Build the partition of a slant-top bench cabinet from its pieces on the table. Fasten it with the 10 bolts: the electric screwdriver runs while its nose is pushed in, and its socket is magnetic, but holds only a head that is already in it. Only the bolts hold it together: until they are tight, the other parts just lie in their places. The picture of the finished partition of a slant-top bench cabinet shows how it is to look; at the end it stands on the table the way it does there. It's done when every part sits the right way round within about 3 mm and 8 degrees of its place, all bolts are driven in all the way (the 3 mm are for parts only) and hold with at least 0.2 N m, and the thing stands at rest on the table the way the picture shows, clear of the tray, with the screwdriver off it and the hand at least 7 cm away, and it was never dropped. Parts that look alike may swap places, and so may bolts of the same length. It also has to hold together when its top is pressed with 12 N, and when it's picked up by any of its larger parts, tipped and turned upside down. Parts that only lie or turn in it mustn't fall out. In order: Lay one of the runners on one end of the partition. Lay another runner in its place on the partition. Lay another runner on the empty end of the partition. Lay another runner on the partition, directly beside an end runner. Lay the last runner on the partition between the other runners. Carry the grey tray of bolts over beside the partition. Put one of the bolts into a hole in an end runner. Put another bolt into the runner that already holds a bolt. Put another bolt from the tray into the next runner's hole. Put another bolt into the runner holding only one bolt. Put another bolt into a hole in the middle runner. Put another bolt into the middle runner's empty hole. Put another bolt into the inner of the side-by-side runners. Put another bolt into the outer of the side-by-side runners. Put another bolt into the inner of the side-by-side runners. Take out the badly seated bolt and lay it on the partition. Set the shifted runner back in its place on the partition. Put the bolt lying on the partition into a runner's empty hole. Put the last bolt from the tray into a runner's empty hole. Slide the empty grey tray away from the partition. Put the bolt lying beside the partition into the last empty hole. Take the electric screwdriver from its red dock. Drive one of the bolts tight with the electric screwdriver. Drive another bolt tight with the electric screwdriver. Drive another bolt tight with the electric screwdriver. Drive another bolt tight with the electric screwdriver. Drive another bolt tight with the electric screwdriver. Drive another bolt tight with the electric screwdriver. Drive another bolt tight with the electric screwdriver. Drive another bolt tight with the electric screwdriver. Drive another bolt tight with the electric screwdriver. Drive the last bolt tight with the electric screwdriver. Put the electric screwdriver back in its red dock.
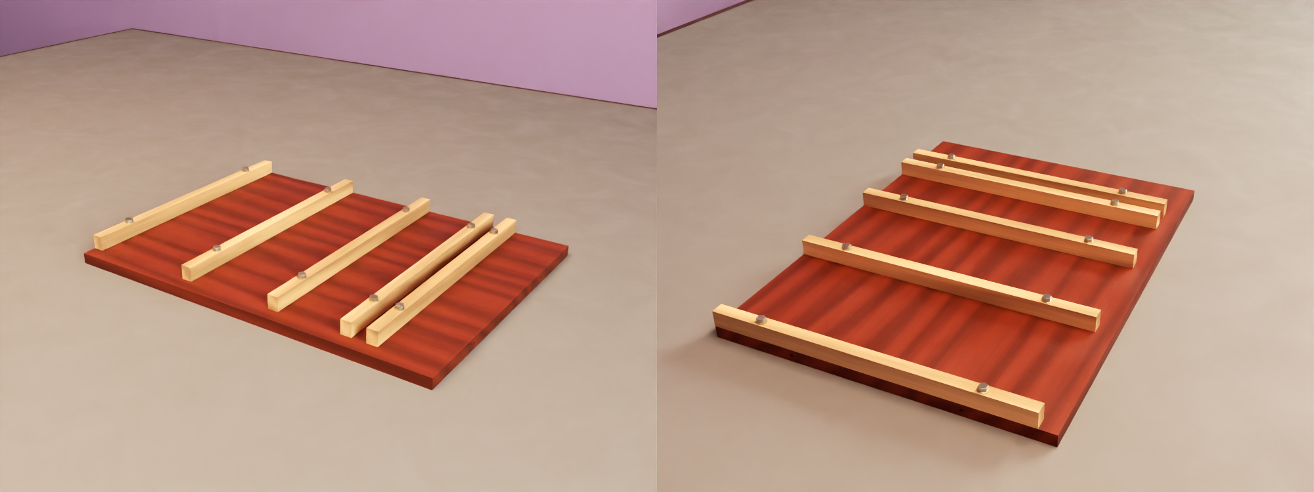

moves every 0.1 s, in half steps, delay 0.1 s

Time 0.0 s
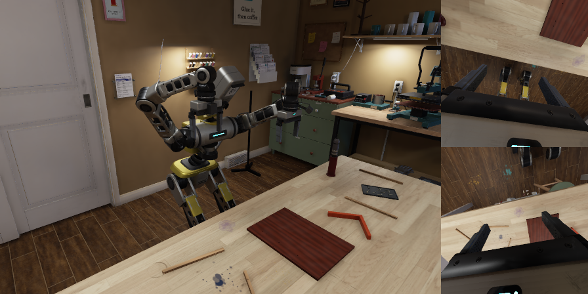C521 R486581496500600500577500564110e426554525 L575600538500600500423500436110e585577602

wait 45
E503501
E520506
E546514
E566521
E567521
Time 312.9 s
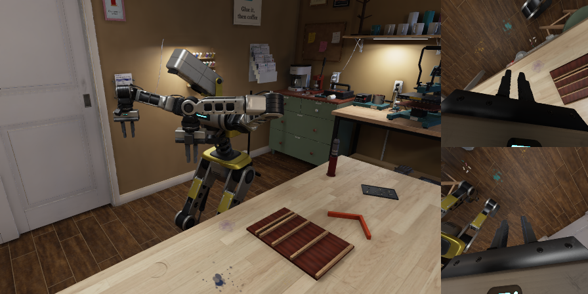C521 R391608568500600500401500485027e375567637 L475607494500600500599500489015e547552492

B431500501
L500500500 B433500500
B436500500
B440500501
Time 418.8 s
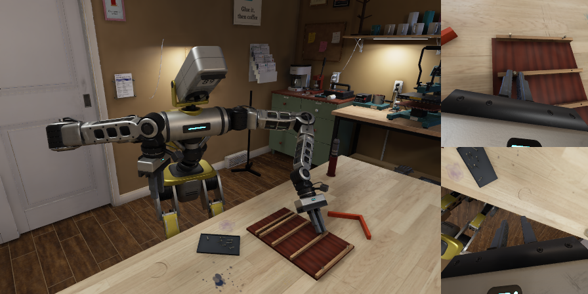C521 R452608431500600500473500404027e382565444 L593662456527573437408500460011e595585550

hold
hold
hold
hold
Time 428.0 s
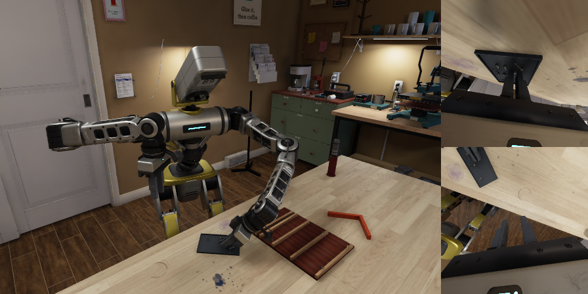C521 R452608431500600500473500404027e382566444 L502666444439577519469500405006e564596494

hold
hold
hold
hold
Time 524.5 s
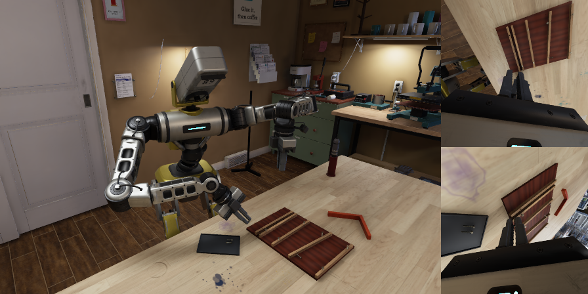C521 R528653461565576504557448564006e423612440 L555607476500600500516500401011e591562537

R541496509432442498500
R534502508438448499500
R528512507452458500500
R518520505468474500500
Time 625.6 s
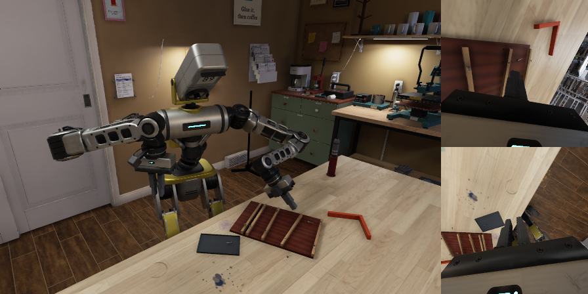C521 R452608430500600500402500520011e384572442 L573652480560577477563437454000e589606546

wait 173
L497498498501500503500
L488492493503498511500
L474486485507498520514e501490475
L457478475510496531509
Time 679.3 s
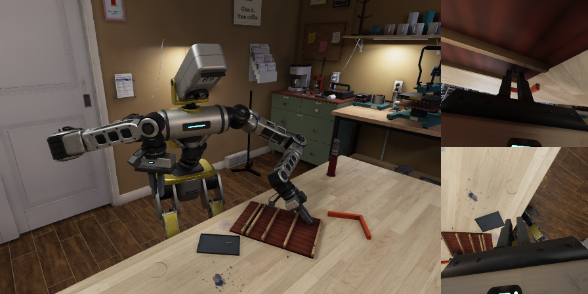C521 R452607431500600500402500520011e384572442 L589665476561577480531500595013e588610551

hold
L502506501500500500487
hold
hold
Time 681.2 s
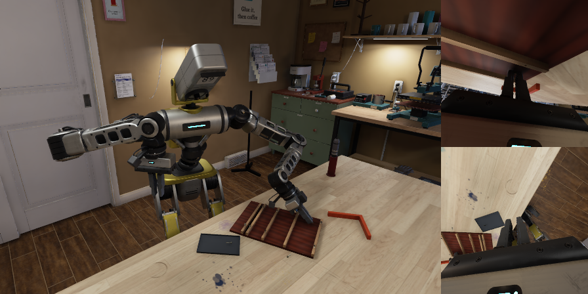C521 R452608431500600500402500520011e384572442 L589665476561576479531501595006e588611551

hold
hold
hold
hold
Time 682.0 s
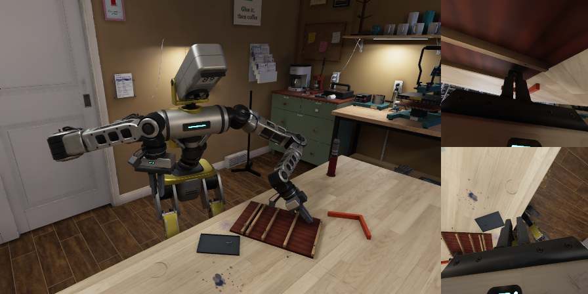C521 R452608430500600500402500520011e384572442 L589664476561576480531500595006e588610551

L496464500503500515500
L492468502506500529500
L489480507511498545500
L483488509513496558500
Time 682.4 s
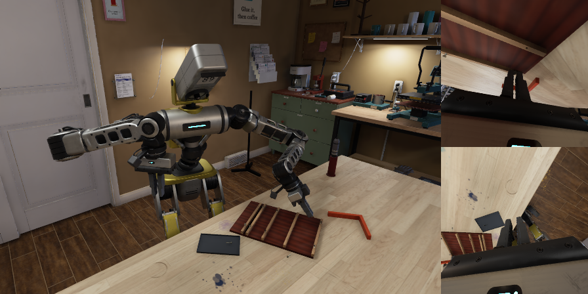C521 R452607430500600500402500520011e384572442 L588656476548586483531502595006e590604553

L479492509516496565500
L477494508517496567500
L479494509517496567500
L476492509519496568500
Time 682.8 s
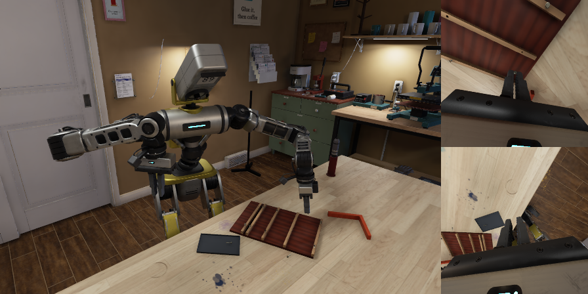C521 R452608430500600500402500520011e384572442 L585655478508599493527504596006e591602553

L476492509519496568500
L479492509520496566500
L482496508519498559500
L484504507517498551500
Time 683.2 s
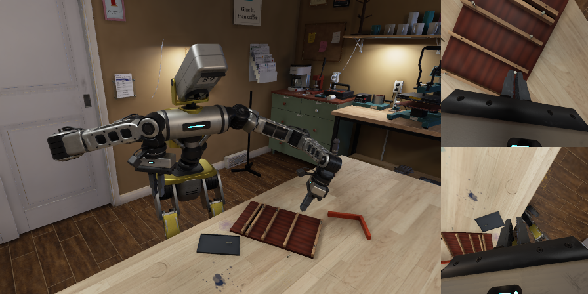C521 R452608430500600500402500520011e384572442 L580653480458591506522503598006e590604548

L490514506512498535500
L494522503509500521500
L496522502504500509500
L497518501
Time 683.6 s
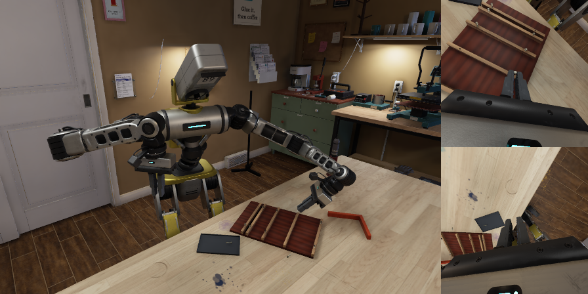C521 R452608430500600500402500520011e384572442 L577655481434574514520500598006e588609541

hold
L500504500
hold
hold
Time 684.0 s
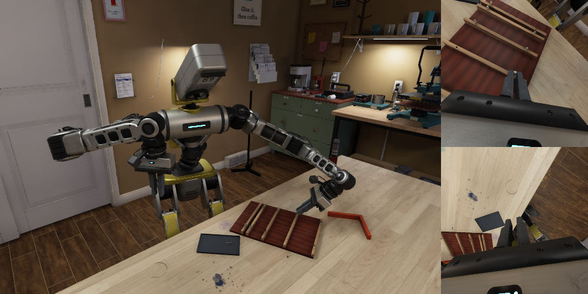C521 R452608430500600500402500520011e384572442 L577658481434574514520500598006e587609540

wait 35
L500504500499500502500
L499506502497500501500
L499508502496500500500
L500510500495500501500
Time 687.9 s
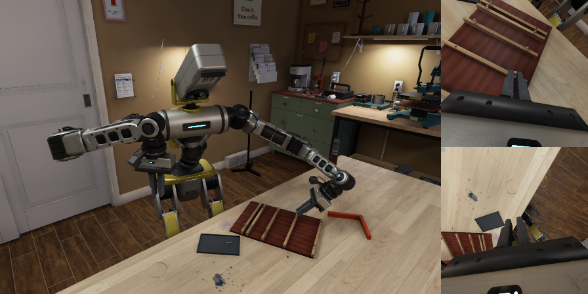C521 R452608430500600500402500520011e384572442 L577659482433574513520501598006e587610541

L500510500
L500510500
L499508502498500499500
L499508502
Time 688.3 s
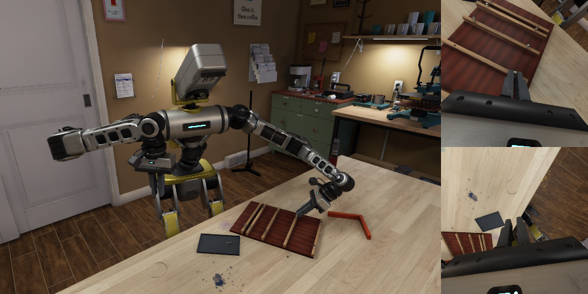C521 R452608430500600500402500520011e384572442 L577661481433573511520503598006e587610541

hold
L500504500
hold
hold
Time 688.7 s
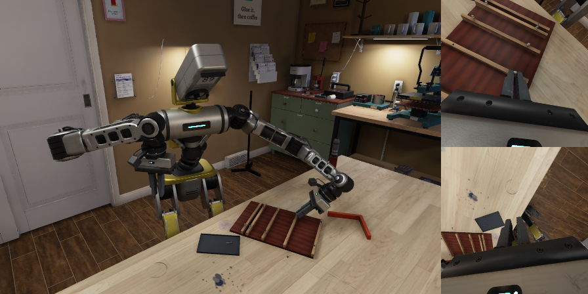C521 R452608430500600500402500520011e384572442 L577662482433574511520504598006e587611542

hold
hold
hold
L500500500500500500514
L500500500500500500505
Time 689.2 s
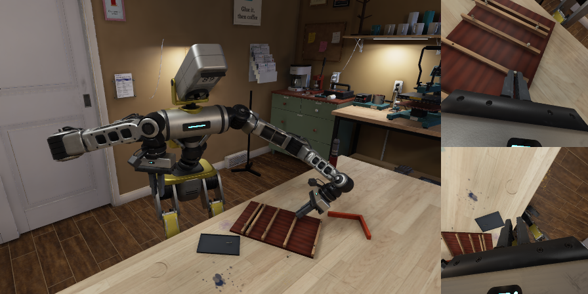C521 R452608430500600500402500520011e384572442 L577662482433574511520504598006e587611542

hold
hold
hold
hold
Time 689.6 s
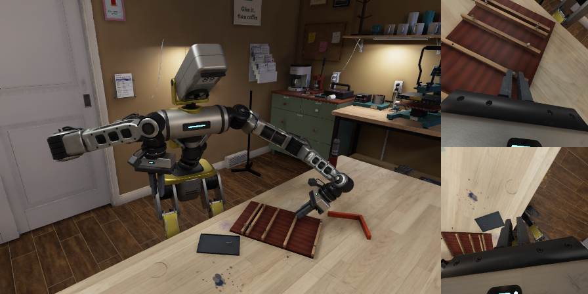C521 R452608430500600500402500520011e384572442 L577662482433574511520504598011e587611542

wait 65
L500496500
L500490500
L500478500500502500500
L497466498497504501500
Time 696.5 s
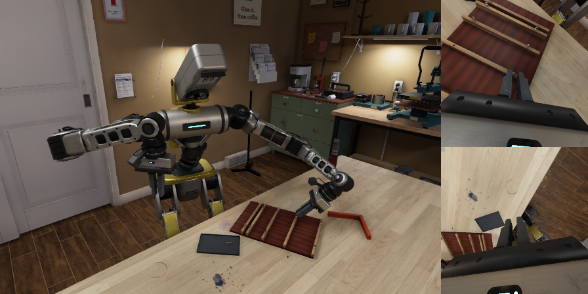C521 R452608430500600500402500520011e384572442 L577660482433574511520504598011e587610542

L488464493490512501500
L476468486479524504500
L460478477465538505500
L446492469450554506500
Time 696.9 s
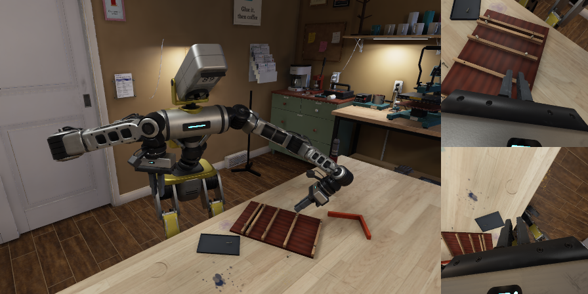C521 R452608430500600500402500520011e384572442 L572653479434574511537520591011e587609542

L439502465442564508500
L438504464438570511500
L438502464438570511504
L438500464438570511500
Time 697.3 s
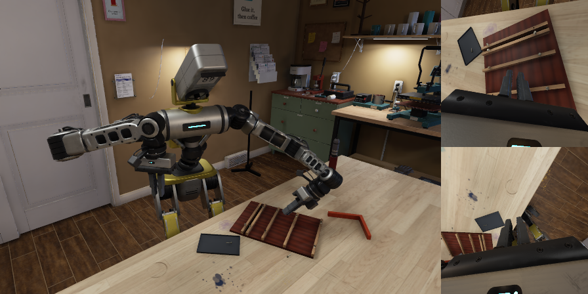C521 R452608430500600500402500520011e384572442 L560653472434574511568552552011e585612538

L438500464437572510497
L436500463437572510500
L434502462439570509500
L436504463439570509500
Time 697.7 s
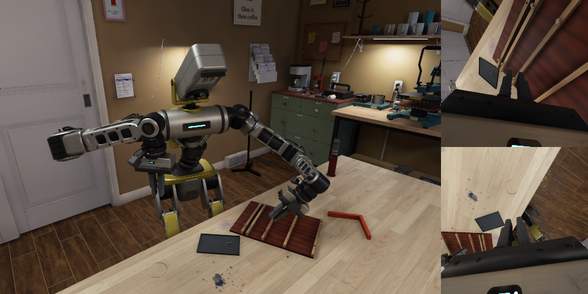C521 R452608430500600500402500520011e384572442 L544653463435575512571566475012e580617529

L439506462438572511500
L439504462438572511500
L438504464438572511500
L438504464438572511500
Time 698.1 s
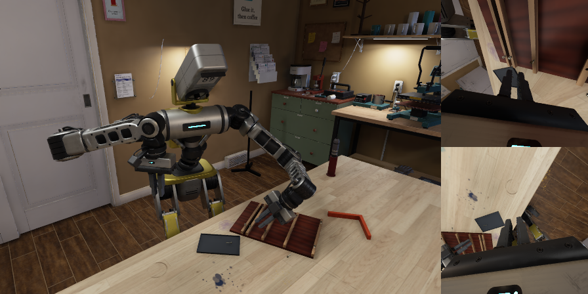C521 R452608430500600500402500520011e384572442 L532654456436576512542548423012e575619522

L439504465441568510500
L444504465447562509500
L455502470458550506500
L470502480470536504500
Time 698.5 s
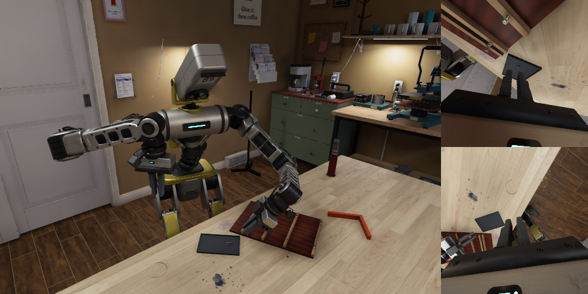C521 R452608430500600500402500520011e384572442 L519655449436576512495511401012e568621513

L482502492482520503500
hold
hold
hold
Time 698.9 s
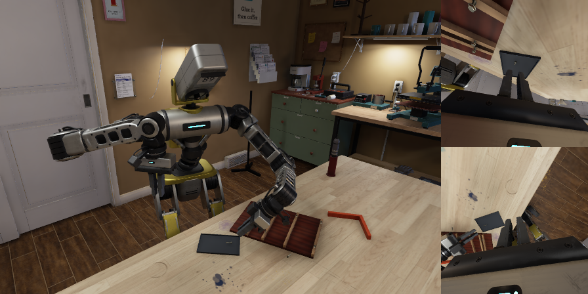C521 R452608430500600500402500520011e384572442 L516655447437577511482500402012e565621511

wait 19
L498502499
L496506500
L490512501
L485518503500502500500
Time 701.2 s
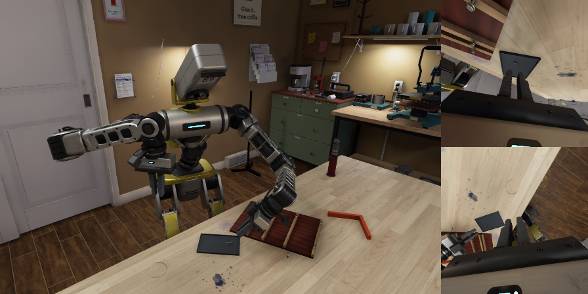C521 R452608430500600500402500520011e384572442 L516656447437577511482500402012e565621511

L480524502
L480528502
L480528502
L482524503
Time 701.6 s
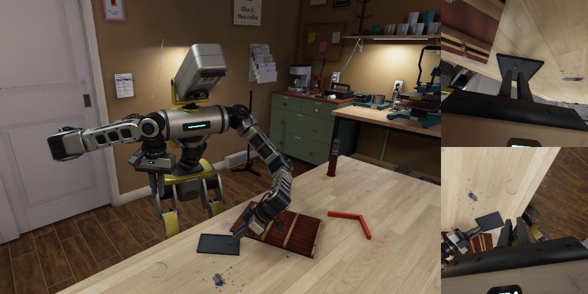C521 R452608430500600500402500520011e384572442 L511662447437576512481500402012e563624511

L485520503
L489516503
L494512503
L496508502
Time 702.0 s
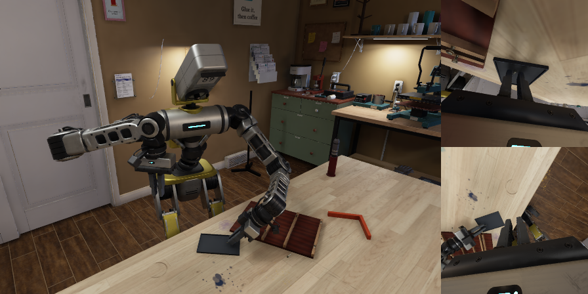C521 R452608430500600500402500520011e384572442 L508666448437577512481500402012e561625511

L497504501
hold
L498502499500500500488
hold
hold
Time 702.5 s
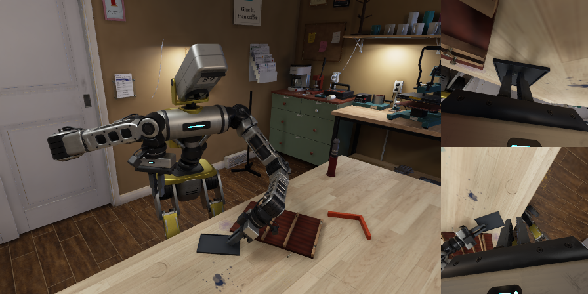C521 R452608431500600500402500520011e384572442 L508666448437577512481500402011e561625511

hold
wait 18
L500496500
L500488500
L503476499
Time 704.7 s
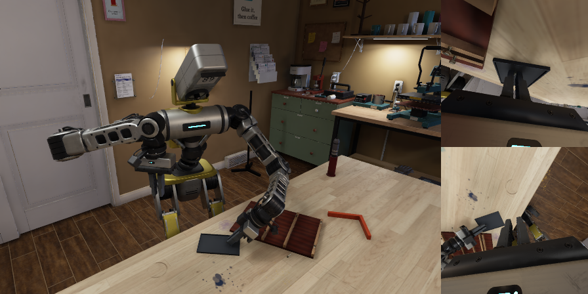C521 R452608430500600500402500520011e384572442 L508665448437577512481500402006e561625511

L506466501499500497500
L517464503494502487500
L531468502487504474500
L550476501481506461500
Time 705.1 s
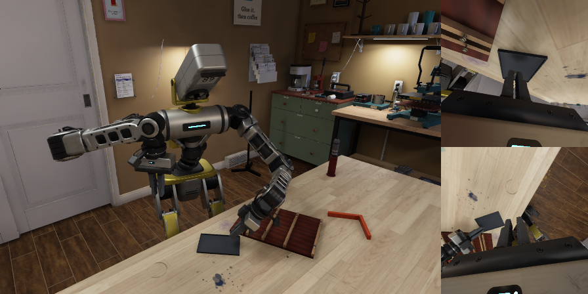C521 R452608430500600500402500520011e384572442 L511659448442581510480498402006e564623511

L568482502476506449500
L580490502474508441500
L587494501474508437500e528470511
L587494501476510433500
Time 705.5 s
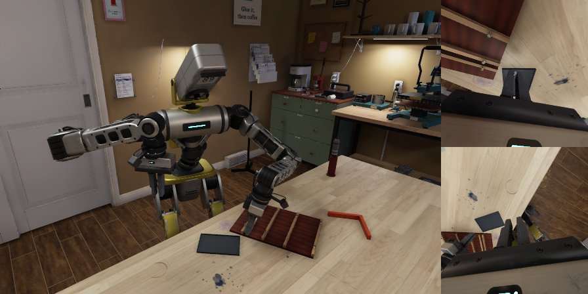C521 R452607430500600500402500520011e384572442 L528655449484599493471488405006e573614514

L586492503477510432500
L586492503479508433500
L586490503480508434500e521468503
L578492501485508438500e519456495
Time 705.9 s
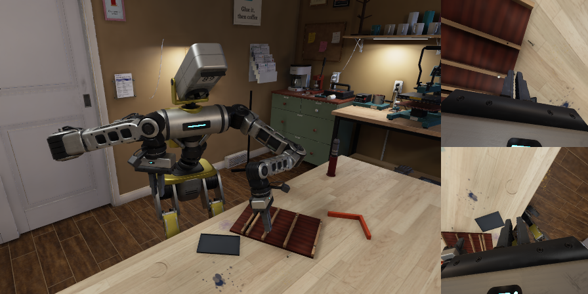C521 R452608430500600500402500520011e384572442 L545654449527594478460490409006e577610515

L565498498488506445500e511456488
L548508497492504458500e504466484
L530520501494502474500e501478487
L515522502498500487500e499486490
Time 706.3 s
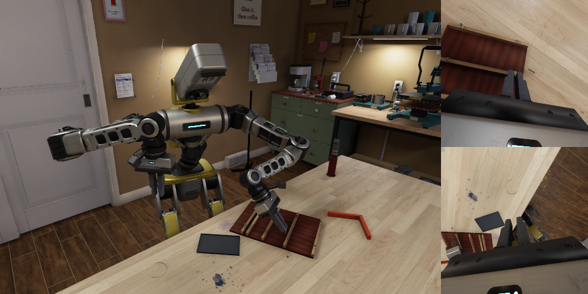C521 R452608431500600500402500520011e384572442 L558654449558575469454499411006e579601513

L503518502
L499512502e498494496
hold
hold
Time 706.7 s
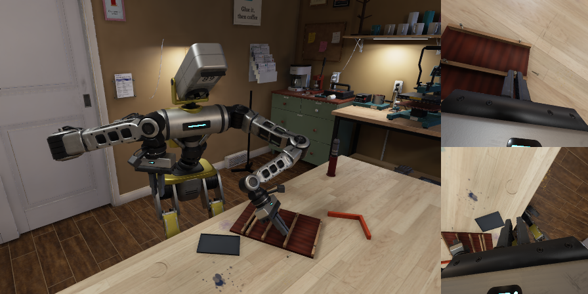C521 R452607430500600500402500520011e384571442 L559658449560573469454500411006e579599511

hold
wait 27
L501502498
L499506497e500490493
L498510499
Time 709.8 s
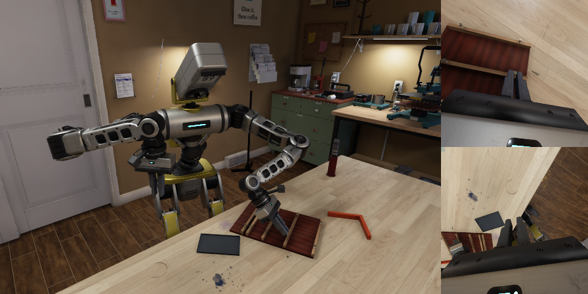C521 R452608430500600500402500520011e384572442 L559658449560573469454500411006e579599511

L498510499e500492493
L500510500
L500508500
L500508500
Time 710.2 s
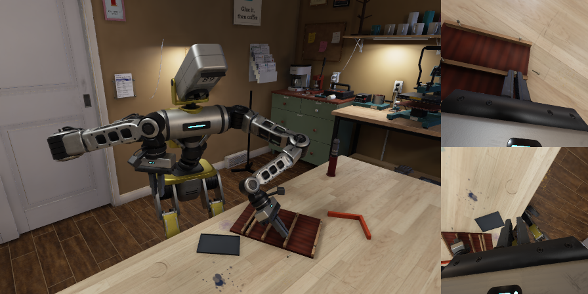C521 R452608430500600500402500520011e384572442 L559660449560573469454500411006e579597510

L500506500
L500504500
L499504502
hold
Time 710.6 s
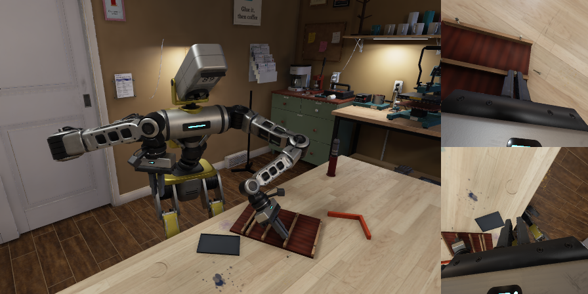C521 R452607430500600500402500520011e384572442 L559661449560573469454500411006e578598510

L500500500
hold
hold
hold
